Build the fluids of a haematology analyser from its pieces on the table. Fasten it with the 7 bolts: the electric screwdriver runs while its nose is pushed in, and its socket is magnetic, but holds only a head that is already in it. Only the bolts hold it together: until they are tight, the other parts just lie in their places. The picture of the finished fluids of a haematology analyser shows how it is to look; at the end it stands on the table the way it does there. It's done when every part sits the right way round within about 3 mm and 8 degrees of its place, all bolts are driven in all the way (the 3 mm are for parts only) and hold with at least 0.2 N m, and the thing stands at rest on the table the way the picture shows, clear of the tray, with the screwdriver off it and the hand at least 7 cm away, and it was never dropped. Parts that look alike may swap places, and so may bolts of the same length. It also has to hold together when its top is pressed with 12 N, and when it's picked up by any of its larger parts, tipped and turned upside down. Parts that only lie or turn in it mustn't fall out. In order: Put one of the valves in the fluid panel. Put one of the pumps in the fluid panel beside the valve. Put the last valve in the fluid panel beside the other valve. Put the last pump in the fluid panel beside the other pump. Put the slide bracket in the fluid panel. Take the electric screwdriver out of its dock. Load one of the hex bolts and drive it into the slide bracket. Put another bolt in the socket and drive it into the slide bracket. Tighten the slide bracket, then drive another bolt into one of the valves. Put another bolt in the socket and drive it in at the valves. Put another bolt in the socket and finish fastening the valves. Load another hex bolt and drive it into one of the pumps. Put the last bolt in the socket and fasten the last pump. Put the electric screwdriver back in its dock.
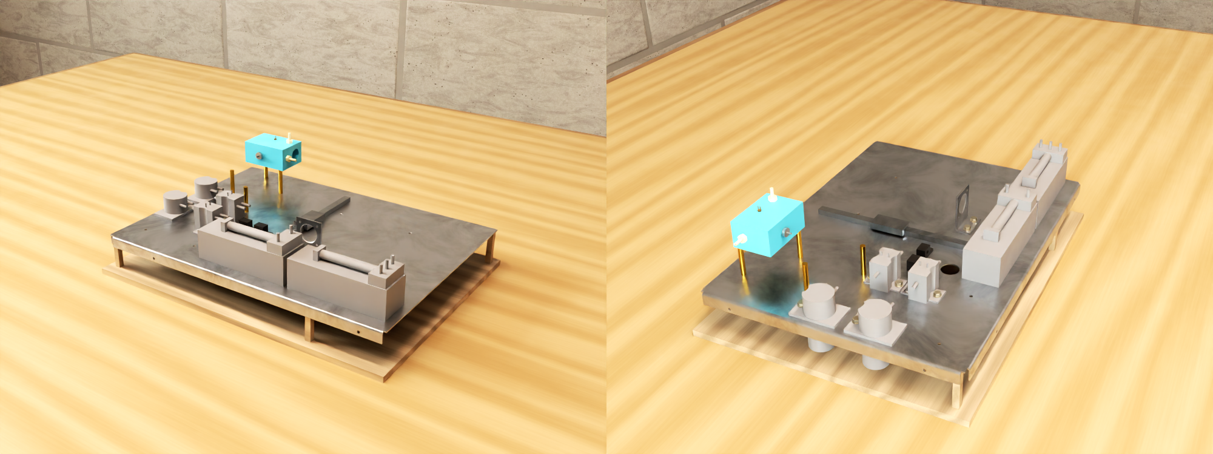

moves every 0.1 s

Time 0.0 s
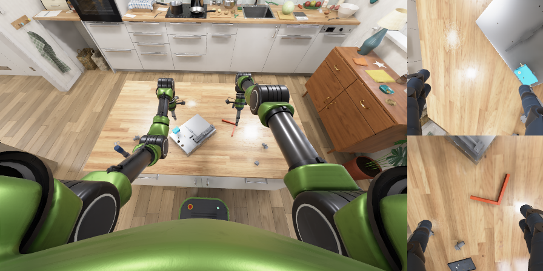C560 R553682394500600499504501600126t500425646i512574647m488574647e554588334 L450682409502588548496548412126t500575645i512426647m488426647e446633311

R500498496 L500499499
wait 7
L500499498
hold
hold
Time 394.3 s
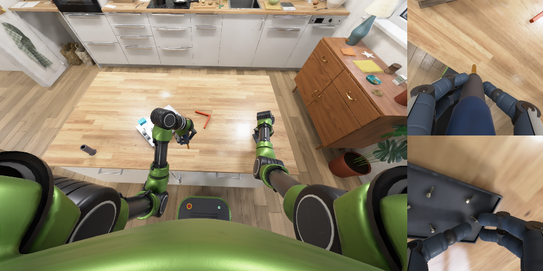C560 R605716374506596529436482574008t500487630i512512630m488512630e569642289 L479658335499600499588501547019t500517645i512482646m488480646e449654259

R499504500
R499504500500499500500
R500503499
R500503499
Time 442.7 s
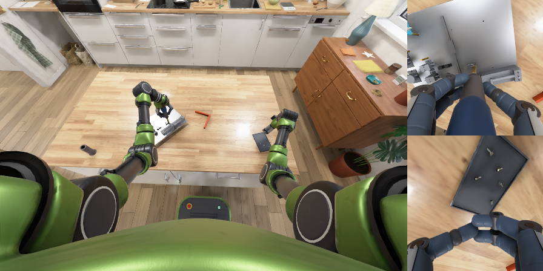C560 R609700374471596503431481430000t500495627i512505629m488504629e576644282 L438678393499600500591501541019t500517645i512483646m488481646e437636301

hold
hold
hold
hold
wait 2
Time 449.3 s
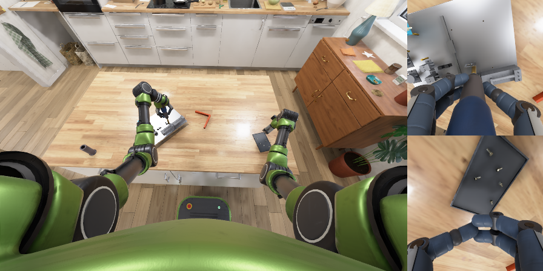C560 R609700374471596503431481430000t500495627i512505629m488504629e576644281 L438678393499600500591501541019t500517645i512483646m488481646e437637301

hold
hold
hold
hold
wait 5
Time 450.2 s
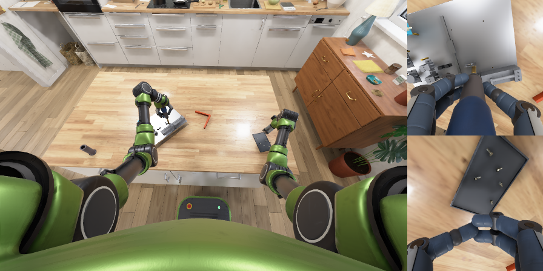C560 R609700374471596503431481430000t500495627i512505629m488504629e576644281 L438678393499600500591501541019t500517645i512483646m488481646e437637301

hold
hold
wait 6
R499499499
R494499499500500503500 L500498499
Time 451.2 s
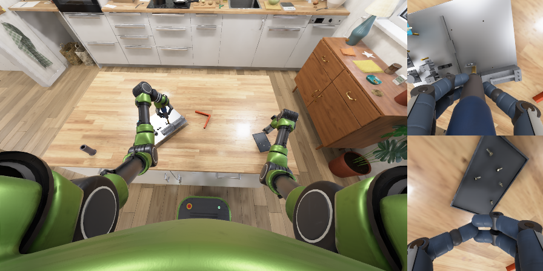C560 R609700374471596503431481430000t500495627i512505629m488504629e576644281 L438678393499600500591501541019t500517645i512483646m488481646e437637301

R488498498500501506500 L500497499
R483498498499502509500 L500495499
R480498497499503511500 L500492499
R476498496499504514500 L500486499
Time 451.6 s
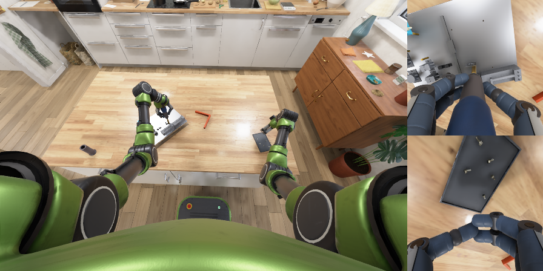C560 R604700374463593503432475431000t500495627i512505629m488504629e576644281 L438678393499600500591501541019t500517645i512483646m488481646e437637301

R471497495500505517500 L500480499
R466497495500505519500 L500475499
R462498495499505521500 L500470499
R459498495498506523500 L504461498500500499500
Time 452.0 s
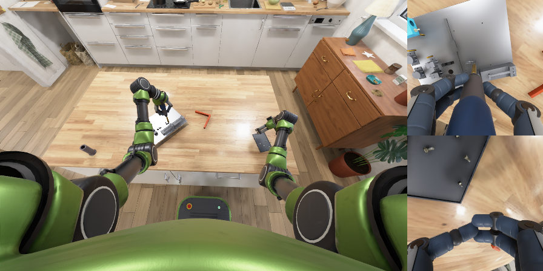C560 R592699373444583505435460435000t500495627i512505629m488504629e575645280 L438670393499600501591501541019t500517645i512483646m488481646e436636302

R458498495498506524500 L511456495499502498500
R459498495499506524500 L527461489499504495500
R459498495499506523500 L543472483499505493500
R459498494499506523500 L555484479499506492500
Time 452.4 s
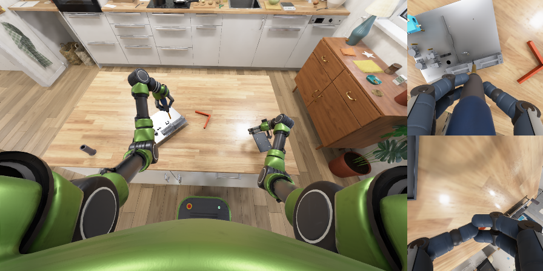C560 R578698371424564509444442441000t500495627i512505629m488504629e574646277 L446658390504600500592497538019t500517645i512483646m488481646e438635303

R458499494499506524500 L559493477499507492500
R459499494499506524500 L560498476499507492500
R459499495499506523500 L560500476500506492500
R462499495499506521500 L560501476500506492500
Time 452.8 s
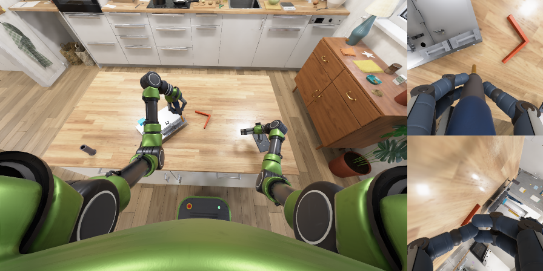C560 R563698370410541514458428445000t500495627i512505629m488504629e571648274 L467656383513599499594488531019t500517645i512483646m488481646e445639299

R464498495499506519500 L560503475499506492500
R468499495500505517500 L560503476499507491500
R472499496500504515500 L560504476499507491500
R476499496500503513500 L559504477500506491500
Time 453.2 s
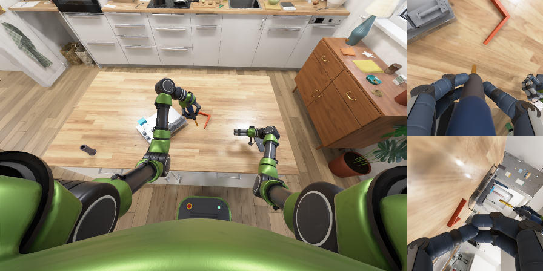C560 R551697369404522519471420448000t500495627i512505629m488504629e568650271 L488658375522597496595479524019t500517645i512483646m488481646e451642294

R480499497499503511500 L559505476500506492500t500473486
R484499497500502509500 L558504477500506492500
R486499497500502508500 L556503477499506493500
R487499498500502507500 L551502480499505493500
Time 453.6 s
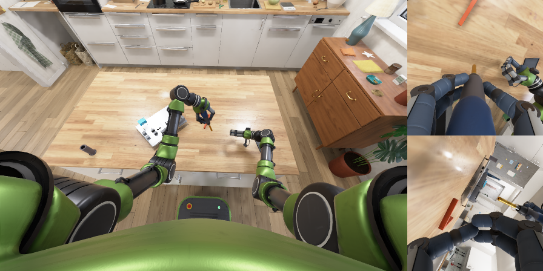C560 R545699371403510522480416449000t500495627i512504629m488504629e567653272 L509662370530595494594471517019t500517645i512483646m488481646e456647292

R488499498500502506500 L544501482500505494500t500472486
R488499498500502506500 L535501486500504494500
R489499497500502506500 L528500488500503495500
R492499498 L523499490500502496500
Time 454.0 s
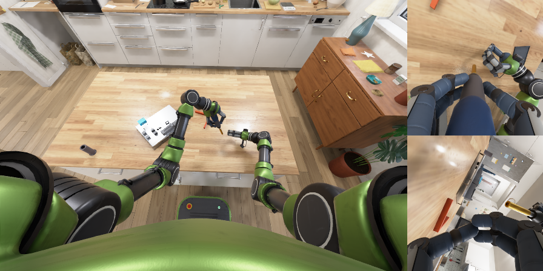C560 R541699371403503525485415450000t500495627i512504629m488504629e565653271 L523663365536593492593465512019t500517645i512483646m488481646e460647290

L520499491500502497500
L514498494500502498500
R499499499 Lt500473486
hold
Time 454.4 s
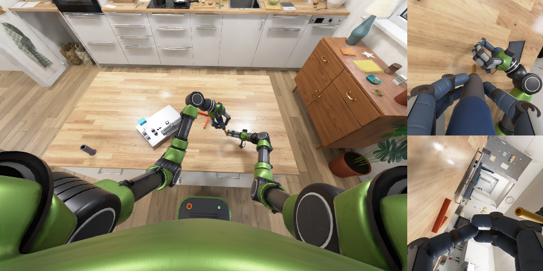C560 R540699371403501525486415450000t500495627i512504629m488504629e565653271 L528663363538592491592463510019t500517645i512483646m488481646e461647289

hold
hold
hold
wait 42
L499499500499498500500
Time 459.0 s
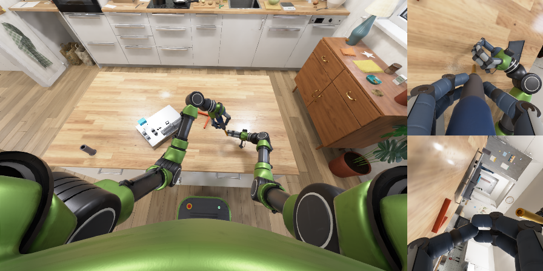C560 R540699371403501525486415450000t500495627i512504629m488504629e565653271 L528663363538592491592463510019t500517645i512483646m488481646e461647289

L499499505497494501500
L498500510495490502500
L498500515493486503500
L497501518491483504500
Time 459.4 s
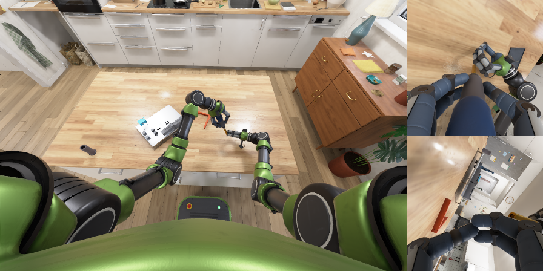C560 R540699371403501525486415450000t500495627i512504629m488504629e565653271 L528664366537592489591465521019t500517645i512483646m488481646e462646291

L498500519491482504500
L497500518491483503500
L498500515492485503500
L498500513493487503500
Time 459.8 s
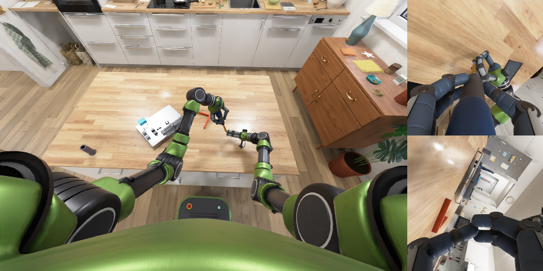C560 R540699370403501525486415450000t500495627i512504629m488504629e565653270 L527665373536592486585474545019t500517645i512483646m488481646e463644294

L498500510495489502500
L498499508496492502500
L499499504498495501500
hold
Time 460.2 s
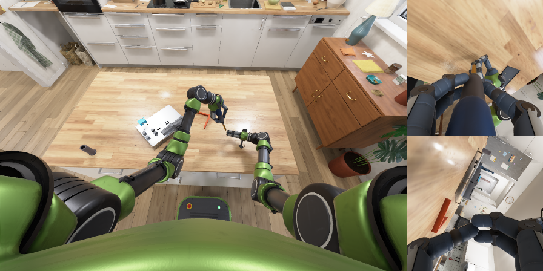C560 R540699370403501525486415450000t500495627i512504629m488504629e565654270 L527665375535592485581478553019t500517645i512483646m488481646e464643297

hold
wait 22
L499499499
L500503499
L501508498
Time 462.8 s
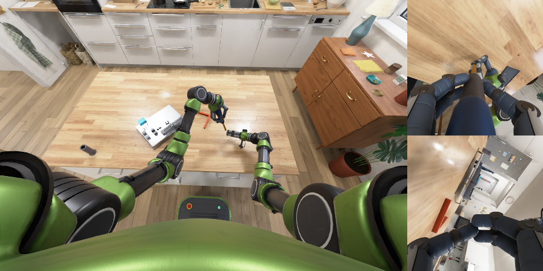C560 R540699370403501525486415450000t500495627i512504629m488504629e565654270 L527665375535592485581477554019t500517645i512483646m488481646e464643296

L502511498
L503511497
L503508498
L502506498
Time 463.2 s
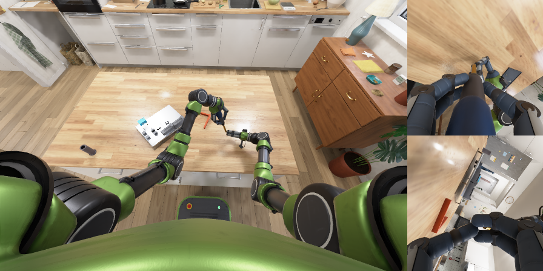C560 R540699370403501525486415450000t500495627i512504629m488504629e565654270 L528669375535592485581478554019t500517645i512483646m488481646e464643295

L502504498
hold
L501501498
hold
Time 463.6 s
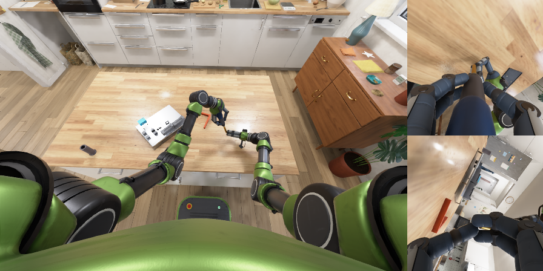C560 R540699370403501525486415450000t500495627i512504629m488504629e565654270 L529671375535592485581477554019t500517645i512483646m488481646e464644295

hold
L499499499
L499499499
hold
L500499499
hold
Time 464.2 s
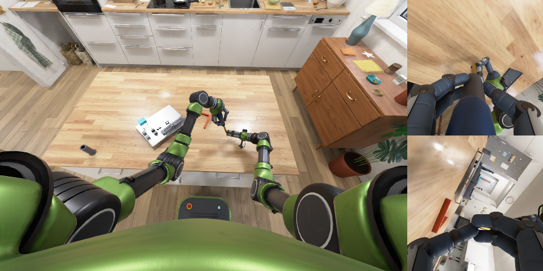C560 R540699370403501525486415450000t500495627i512504629m488504629e565654270 L530672375535592485581477554019t500517645i512483646m488481646e464644295

hold
L500498499
hold
L500498498
